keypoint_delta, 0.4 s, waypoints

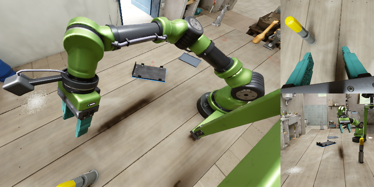R -183 283 77, -39 81 -44, -74 0 67, 60. Camera 531, 0 85 52, 100 0 0

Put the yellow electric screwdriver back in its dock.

done
